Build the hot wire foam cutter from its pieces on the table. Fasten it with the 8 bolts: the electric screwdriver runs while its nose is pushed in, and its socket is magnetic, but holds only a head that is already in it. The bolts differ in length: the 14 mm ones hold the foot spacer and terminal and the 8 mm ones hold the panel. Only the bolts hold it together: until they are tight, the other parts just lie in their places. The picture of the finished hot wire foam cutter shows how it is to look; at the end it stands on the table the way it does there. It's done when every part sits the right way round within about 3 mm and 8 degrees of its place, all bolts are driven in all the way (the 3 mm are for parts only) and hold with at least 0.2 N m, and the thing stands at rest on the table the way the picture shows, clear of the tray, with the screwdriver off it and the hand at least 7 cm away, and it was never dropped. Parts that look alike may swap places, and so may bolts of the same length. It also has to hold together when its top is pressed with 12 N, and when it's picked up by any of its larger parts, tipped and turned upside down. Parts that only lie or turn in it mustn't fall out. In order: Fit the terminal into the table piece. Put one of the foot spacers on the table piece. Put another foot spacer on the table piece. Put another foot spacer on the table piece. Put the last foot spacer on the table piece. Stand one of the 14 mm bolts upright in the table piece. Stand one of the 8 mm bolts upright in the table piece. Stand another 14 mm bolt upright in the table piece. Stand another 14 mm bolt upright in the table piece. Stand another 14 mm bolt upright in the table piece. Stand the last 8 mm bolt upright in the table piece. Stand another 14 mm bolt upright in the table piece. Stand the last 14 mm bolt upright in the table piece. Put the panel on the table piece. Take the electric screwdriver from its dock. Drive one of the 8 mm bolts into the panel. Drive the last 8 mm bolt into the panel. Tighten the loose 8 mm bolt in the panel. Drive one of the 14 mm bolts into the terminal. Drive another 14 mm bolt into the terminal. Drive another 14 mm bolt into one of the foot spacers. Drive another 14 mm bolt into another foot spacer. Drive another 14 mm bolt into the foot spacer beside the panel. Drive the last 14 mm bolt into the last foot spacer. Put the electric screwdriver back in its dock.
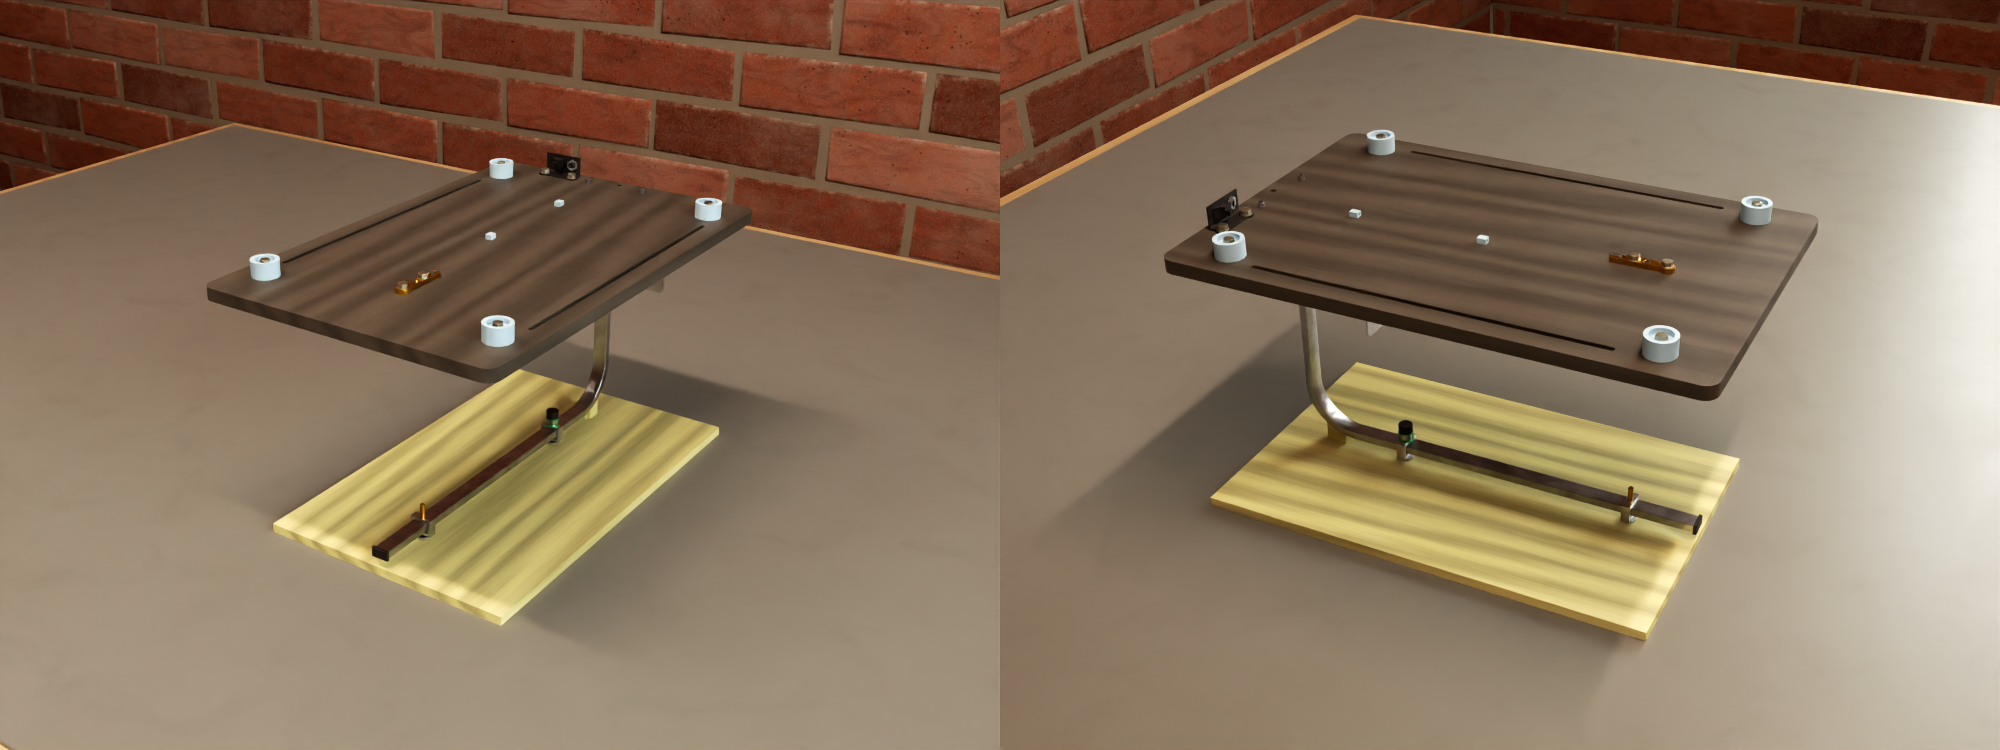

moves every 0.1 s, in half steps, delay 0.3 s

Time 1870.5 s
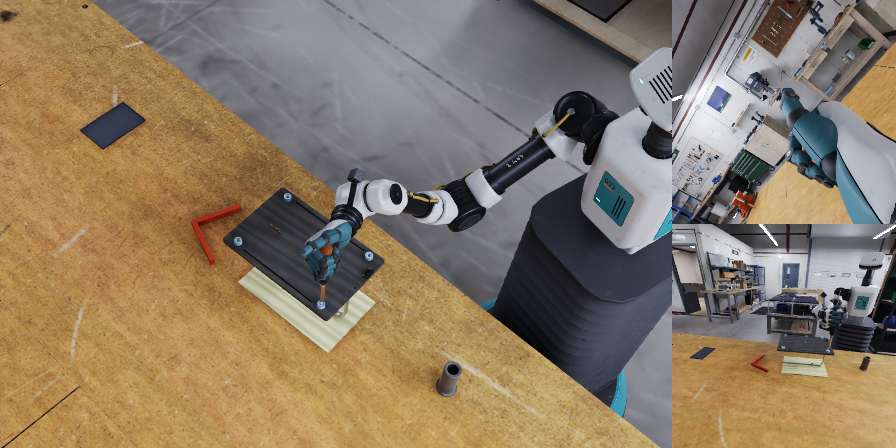C555 R516831454528491404404495472000t554600578i522532565m505528562r489529565l472537570e592879534

R502496500
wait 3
R502496500
R502498500
hold
R504498500
R504498500
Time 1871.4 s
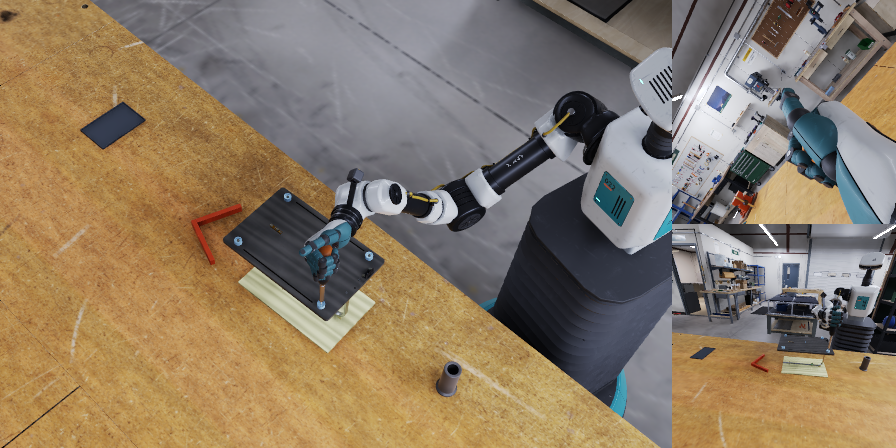C555 R516831454528491404404495472000t554600578i522532565m505528562r489529565l472537570e592878534

hold
R504498500
hold
R504500500
hold
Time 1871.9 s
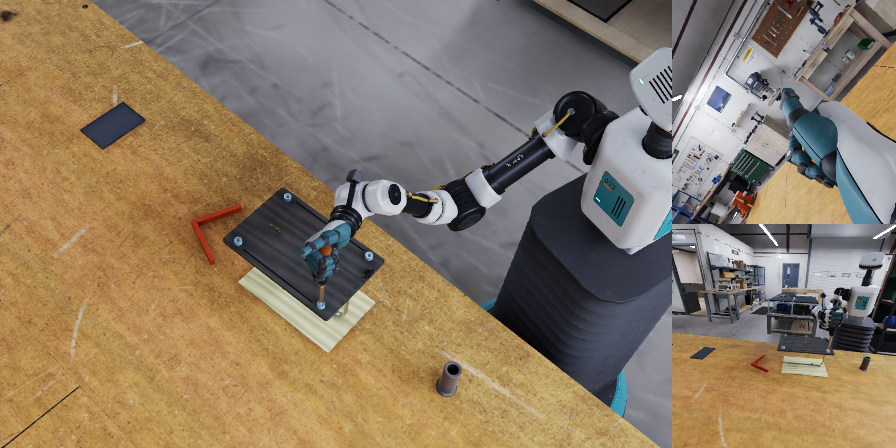C555 R516832454528491404404495472000t554600578i522532565m505528562r489529565l472537570e592879534

R504500500
hold
R504498500
R504498500
hold
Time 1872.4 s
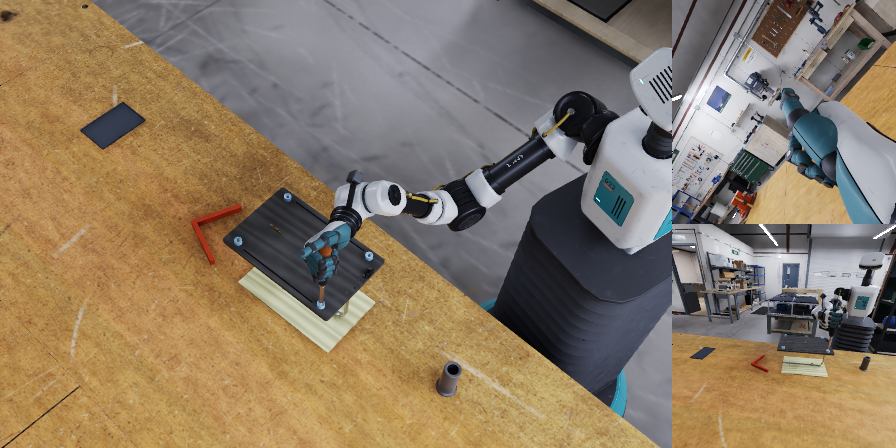C555 R516833454528491404404495472000t554600578i522532565m505528562r489529565l472537570e592879534

R504498500
hold
R504498500
hold
hold
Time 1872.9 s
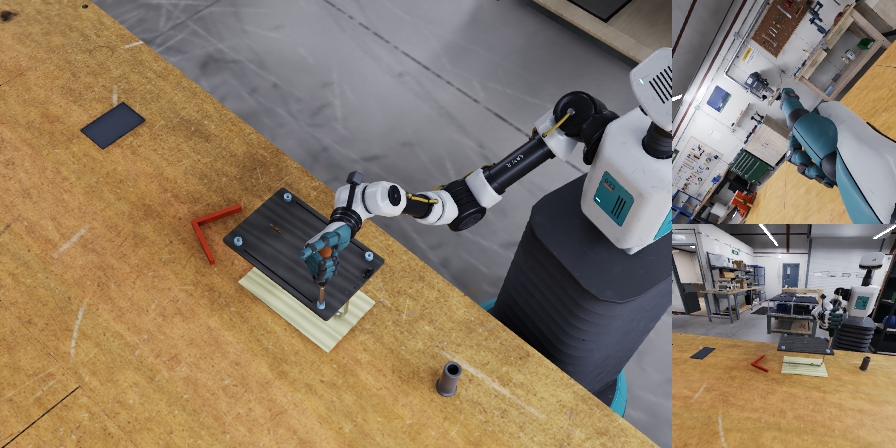C555 R516833454528491404404495472000t554600578i522532565m505528562r489529565l472537570e592879534

R504496500
hold
R504498500
hold
R504496500
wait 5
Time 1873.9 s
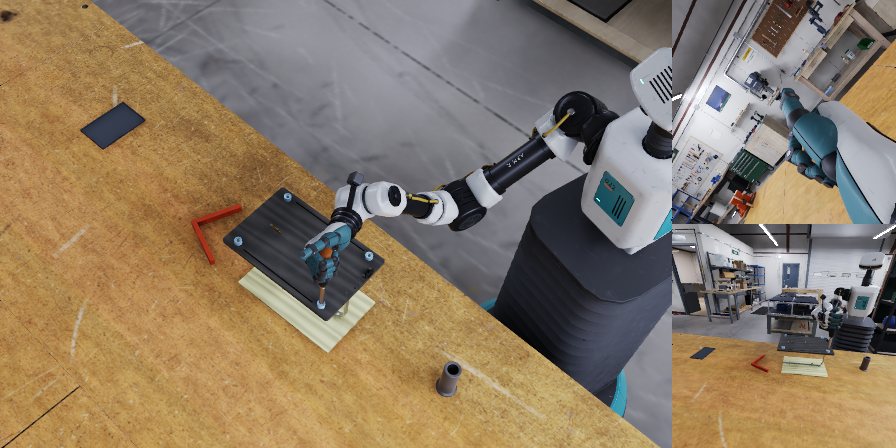C555 R516834454528491404404495472000t554600578i522532565m505528562r489529565l472537570e592880535

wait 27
R504496498
hold
hold
R504496500
hold
hold
R502496502
R502496500
R502498498
hold
R504496498
hold
R506496499
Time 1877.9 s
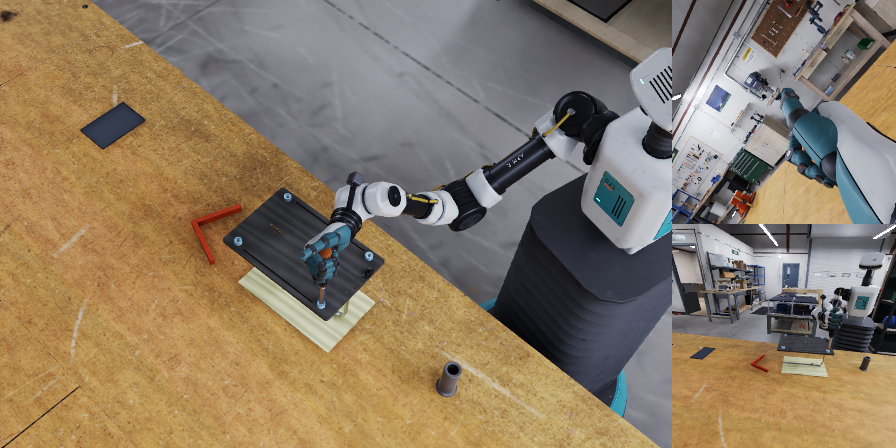C555 R516834454528491404404495472000t554600578i522532565m505528562r489529565l472537570e592879534

hold
R506496501
R502496502
R500496502
R500496500
R500496498
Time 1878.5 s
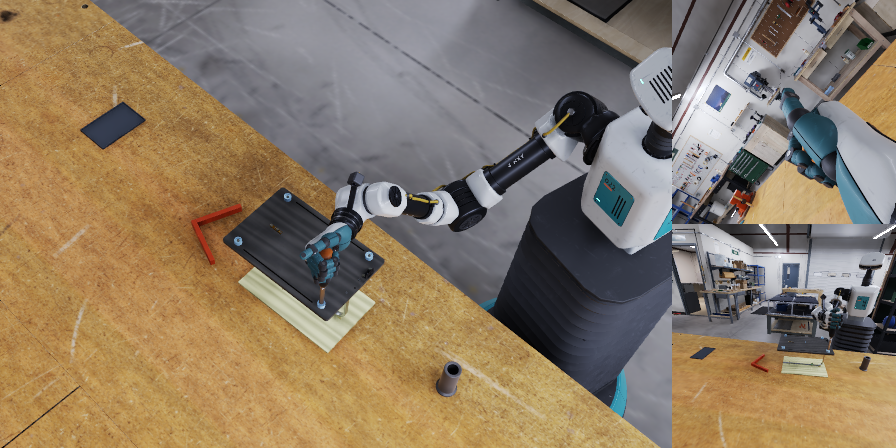C555 R517834454528491404404495472000t554600578i522532565m505528562r489529565l472537570e592880534

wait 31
R504496498
hold
R506496497
R506496499
hold
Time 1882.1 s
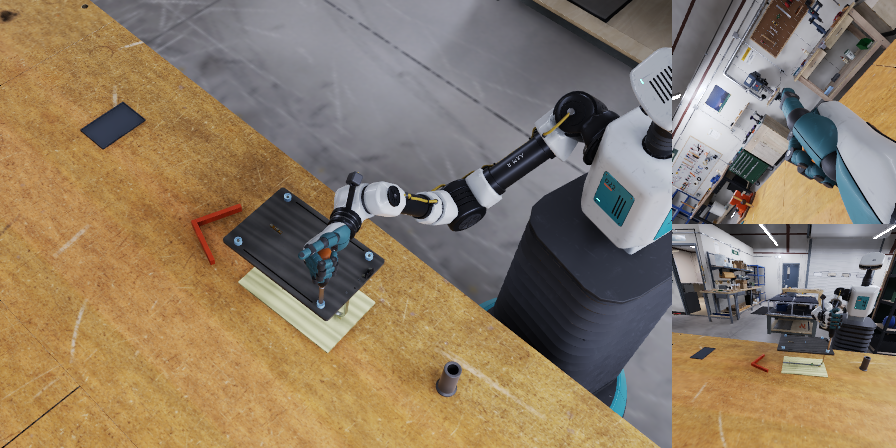C555 R516834454528491404404495473000t554600578i522532565m505528562r489529565l472537570e592879534

R502496500
hold
R502496498
R504498498
R506496497
R506496499
R506496499
R504496502
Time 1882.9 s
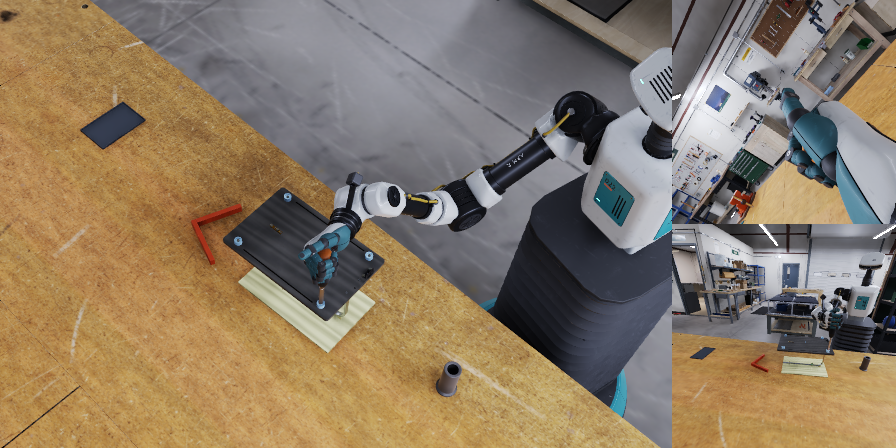C555 R516834453528491404404495473000t554600578i522532565m505528562r489529565l472537570e592879534

hold
R502496502
R500496500
R500496498
R502496496
hold
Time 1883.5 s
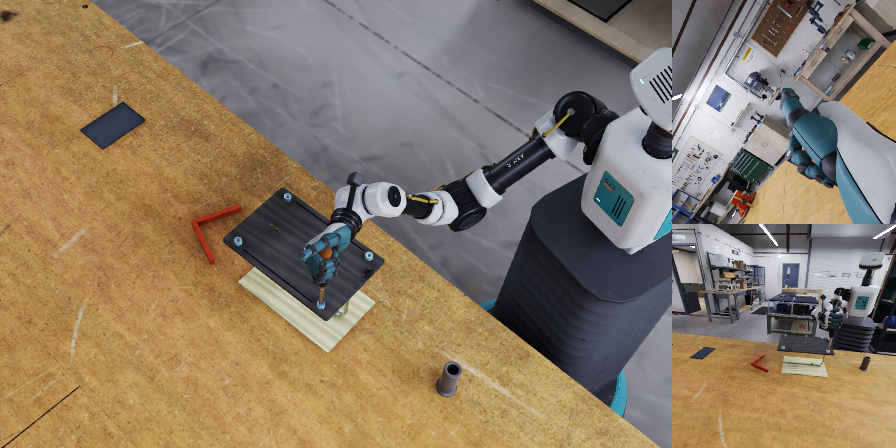C555 R516834454528491404404495472000t554600578i522532565m505528562r489529565l472537570e592880534

R506496497
R508496499
R508496501
hold
hold
